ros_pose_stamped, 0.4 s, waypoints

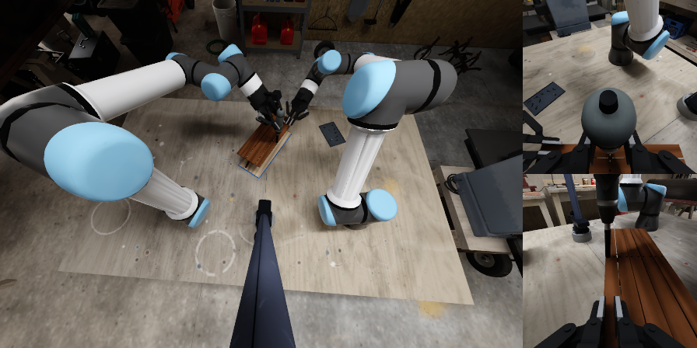R 467 -99 145, -75 44 -49, 50 86 0, 10. L 358 -30 265, -36 -64 -68, -87 50 -1, 31. Camera -103 4 839, 37 3 -93, 7 -100 0
right_pose: {position: {x: 0.4670, y: -0.0994, z: 0.1454}, orientation: {x: -0.226, y: -0.834, z: -0.131, w: 0.487}}
right_gripper: {position: 0.0099}
left_pose: {position: {x: 0.3581, y: -0.0297, z: 0.2652}, orientation: {x: 0.458, y: -0.794, z: 0.203, w: 0.345}}
left_gripper: {position: 0.0311}

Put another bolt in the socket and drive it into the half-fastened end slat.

right_pose: {position: {x: 0.4669, y: -0.0994, z: 0.1436}, orientation: {x: -0.226, y: -0.834, z: -0.130, w: 0.486}}
right_gripper: {position: 0.0100}
left_pose: {position: {x: 0.3580, y: -0.0298, z: 0.2768}, orientation: {x: 0.458, y: -0.794, z: 0.203, w: 0.344}}
left_gripper: {position: 0.0102}
